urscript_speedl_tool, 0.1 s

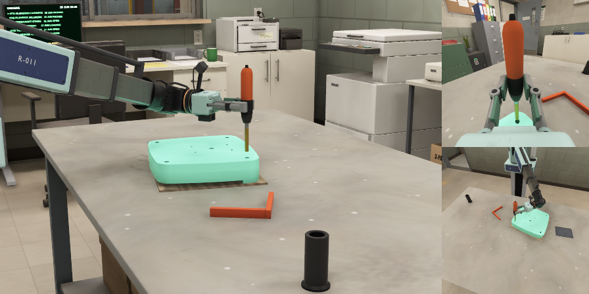R 57 275 1588, 89 0 -45, -45 1 -89, 30. Base. Camera 473, 0 23 97, 100 1 0

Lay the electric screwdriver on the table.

speedl(in_tool([0.132, 0.006, -0.096, -0.13, -0.38, 0.11]), a=5)
rq_move(202)
set_base([0.000, 0.000, 0.00])
